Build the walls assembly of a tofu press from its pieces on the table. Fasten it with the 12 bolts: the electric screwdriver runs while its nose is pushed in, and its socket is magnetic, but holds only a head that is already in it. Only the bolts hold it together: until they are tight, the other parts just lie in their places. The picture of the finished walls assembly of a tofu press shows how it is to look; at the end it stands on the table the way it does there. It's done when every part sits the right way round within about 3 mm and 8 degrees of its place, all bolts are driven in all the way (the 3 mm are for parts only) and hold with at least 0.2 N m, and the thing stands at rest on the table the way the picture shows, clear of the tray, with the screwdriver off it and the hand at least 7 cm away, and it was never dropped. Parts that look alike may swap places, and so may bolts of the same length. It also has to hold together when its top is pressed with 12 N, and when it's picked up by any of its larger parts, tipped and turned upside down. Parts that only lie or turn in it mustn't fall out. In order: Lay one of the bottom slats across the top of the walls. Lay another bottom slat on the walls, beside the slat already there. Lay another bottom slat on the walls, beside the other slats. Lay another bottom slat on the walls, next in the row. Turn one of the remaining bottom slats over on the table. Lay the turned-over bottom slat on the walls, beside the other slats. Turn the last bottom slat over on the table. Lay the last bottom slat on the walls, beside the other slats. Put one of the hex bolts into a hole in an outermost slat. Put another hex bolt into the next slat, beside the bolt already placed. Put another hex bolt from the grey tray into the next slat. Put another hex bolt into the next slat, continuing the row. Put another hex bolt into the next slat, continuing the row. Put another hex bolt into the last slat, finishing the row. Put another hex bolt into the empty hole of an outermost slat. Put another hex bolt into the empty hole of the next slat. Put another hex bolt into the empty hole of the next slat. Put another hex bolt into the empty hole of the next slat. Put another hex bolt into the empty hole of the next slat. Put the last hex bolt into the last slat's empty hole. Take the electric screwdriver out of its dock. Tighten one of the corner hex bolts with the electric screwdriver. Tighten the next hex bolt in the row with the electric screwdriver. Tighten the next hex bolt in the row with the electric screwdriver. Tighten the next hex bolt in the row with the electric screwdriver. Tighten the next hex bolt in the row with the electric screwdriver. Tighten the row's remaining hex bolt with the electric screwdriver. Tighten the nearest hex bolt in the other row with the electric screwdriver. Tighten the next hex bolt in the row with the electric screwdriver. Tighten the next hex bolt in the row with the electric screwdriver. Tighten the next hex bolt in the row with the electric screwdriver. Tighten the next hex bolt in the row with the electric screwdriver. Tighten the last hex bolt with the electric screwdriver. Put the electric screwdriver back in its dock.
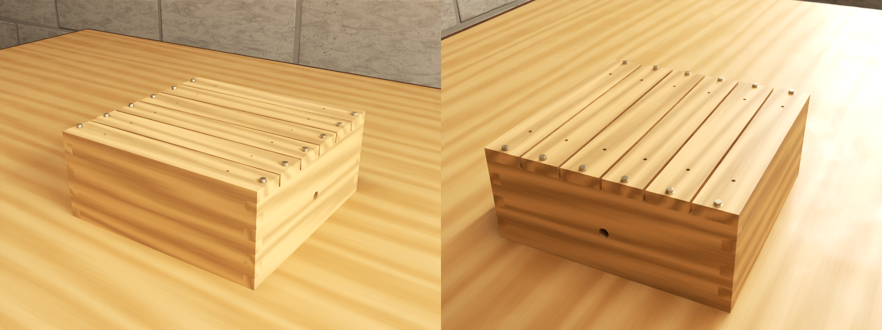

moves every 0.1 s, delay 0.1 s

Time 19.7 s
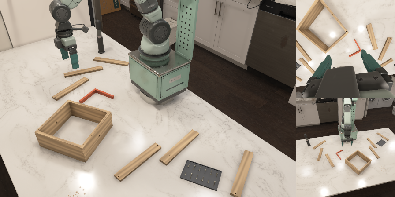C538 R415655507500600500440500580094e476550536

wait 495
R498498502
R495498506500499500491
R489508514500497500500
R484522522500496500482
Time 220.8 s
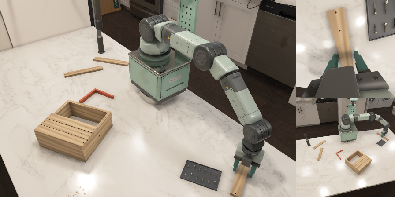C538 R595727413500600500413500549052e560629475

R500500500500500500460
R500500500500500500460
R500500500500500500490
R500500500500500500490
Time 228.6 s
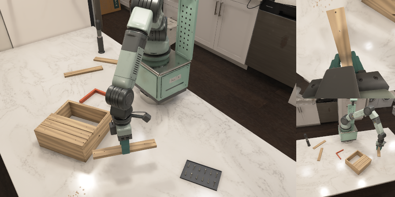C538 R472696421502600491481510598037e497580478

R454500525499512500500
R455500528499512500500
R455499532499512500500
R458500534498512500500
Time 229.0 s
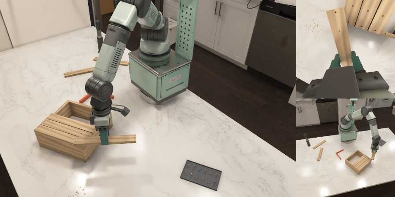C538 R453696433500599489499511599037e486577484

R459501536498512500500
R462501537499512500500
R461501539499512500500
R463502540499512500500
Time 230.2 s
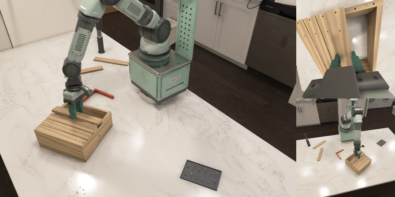C538 R421701472494599486539516591037e462574501

R500501500
hold
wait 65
R500502501499500500500
R499503501498500500500
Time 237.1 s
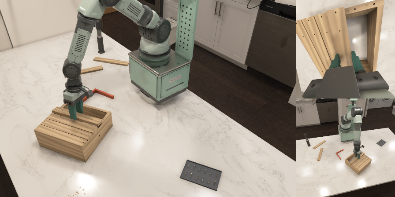C538 R421702472494599485539516591037e461574501

R499503501
R500502501
R500502501
R500501500
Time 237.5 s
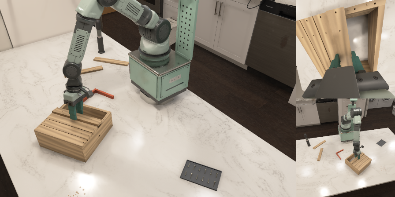C538 R420703473494598484539517591037e459575503

R500501500
R500502500
hold
hold
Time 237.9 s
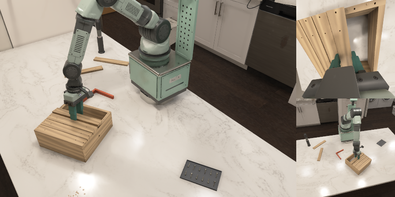C538 R420704473494598484539517591037e459575503

hold
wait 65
R500500500500500500514
R500500500500500500509
hold
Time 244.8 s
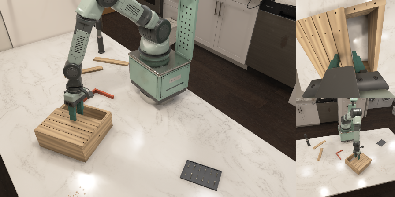C538 R420704473493599484539517591051e459575502

hold
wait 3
R500499500
hold
R500499500
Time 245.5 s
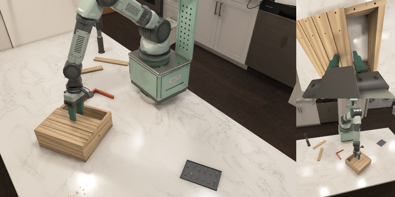C538 R420704473494598484539517591046e459575503

hold
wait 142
R498495502
R495489506499499500500
R488489516498497500500
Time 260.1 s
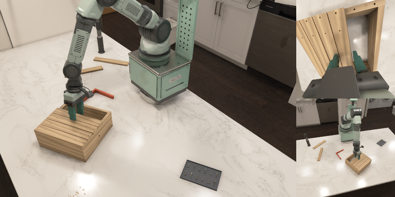C538 R420703473494598484539517591046e459575503

R481492528497496501504
R477496538496494502500
R476498543495493503500
R476498546495493504500
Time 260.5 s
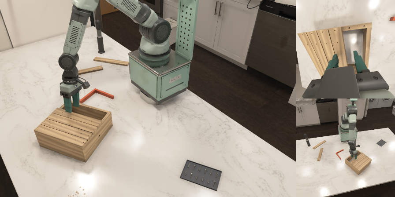C538 R413699484493598480533522592050e453571516

R478498548495493504500
R480498548495493505500
R482498547495493505500
R486498549496494506503
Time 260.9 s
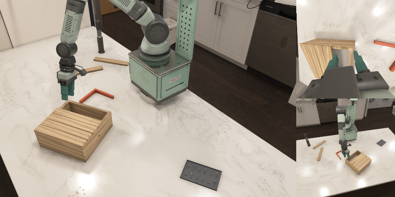C538 R404699504489595472521530593050e444571541

R489498552496494507500
R491497552497494508500
R491497553497494509497
R493498554497494509500
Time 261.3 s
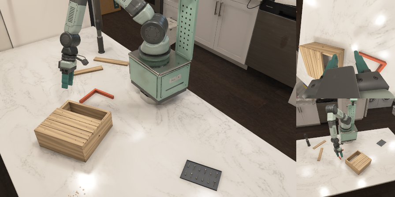C538 R399698526483592466509536593053e443572567

R496498554498494510500
R500500553499494511500
R503503553500495511500
R506506554500495511500
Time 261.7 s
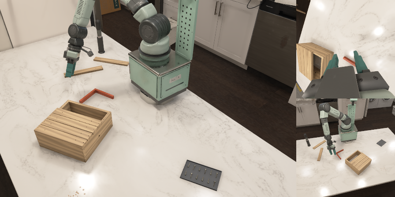C538 R398697548473588461494539592050e452577594

R509508552501495512500
R512511550502496512504
R513515550503496512500
R515517549504496513500
